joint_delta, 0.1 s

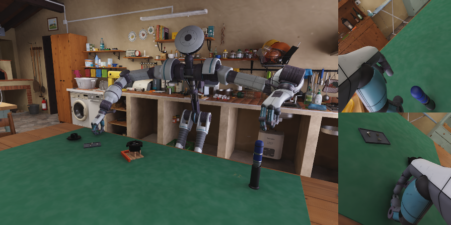R joints 38 84 -49 101 52 -25 37, 582 -587 3, 0 0 -100, 100 0 0, 3, tips 24 41 133, 27 73 135, 9 56 79. L joints 75 71 -38 74 89 -68 -25, 752 657 302, 0 0 -100, -94 34 -1, 36, tips 22 -19 142, 23 -97 143, 9 -54 93. Torso joints 481. Base. Camera 1669 665 531, -86 -46 -21, -48 88 2

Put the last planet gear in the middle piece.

R502504503507502494502497t501506498i501494497m500500500 L500500500500500500500499t500500500i500500500m500500499 B500500500
